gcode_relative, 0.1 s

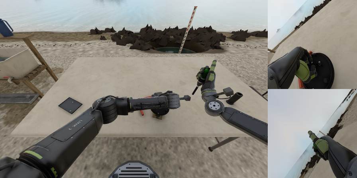R 552 -345 302, 81 54 20, 51 -84 22, 0, tips 68 94 80, 22 47 83, 6 36 71, -12 35 71, -28 43 74. L 488 -170 59, 7 2 -100, -98 -17 -7, 6, tips 17 -32 107, 18 -62 108, 7 -43 74, -10 -40 66, -21 -39 60. Base. Head 0 45. Camera 104 -4 592, 71 0 -71, 0 -100 0

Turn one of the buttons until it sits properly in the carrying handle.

T2 G91 G1 X1.0 Y0.4 Z-0.6 A0.0 B0.0 C0.0 S6.2
